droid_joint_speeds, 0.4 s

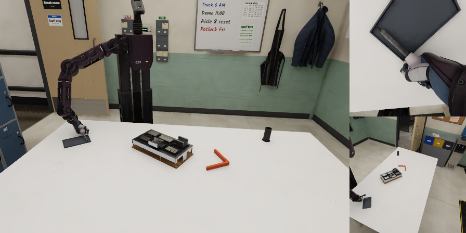R joints 6 72 -65 64 130 -52 41, 198 -399 20, -15 90 -40, -1 -41 -91, 0, tips 30 53 86, 17 29 60, 5 27 60, -7 24 57, -18 24 54. Torso joints 774. Base. Camera 1529 -443 671, -82 40 -41, 43 90 2

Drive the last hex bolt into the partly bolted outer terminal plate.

[-0.43, -0.11, 0.71, -0.02, -0.37, -0.17, 0.13, 1.00, 0.000, 0.000, 0.000, 0.000, 0.000, 0.000, 0.000, 0.000, 0.000, 0.002, 0.002, 0.002, 0.000, 0.000, 0.000, 0.005, 0.000, 0.000, 0.000]
